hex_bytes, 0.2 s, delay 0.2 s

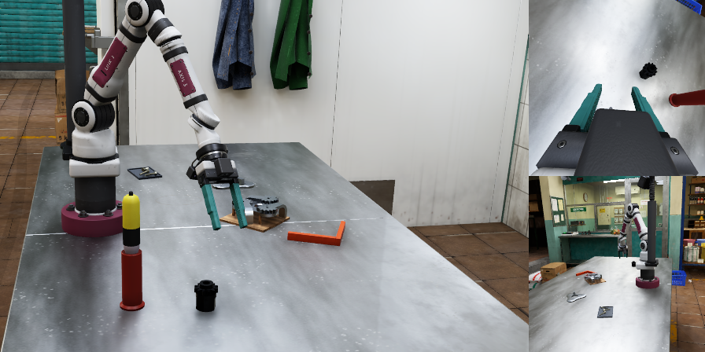R -52 504 1371, 29 78 -55, -81 -11 -57, 56. Camera 1391, 1 28 96, 100 -4 0

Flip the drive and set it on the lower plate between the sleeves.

8CD92192772D84997F415
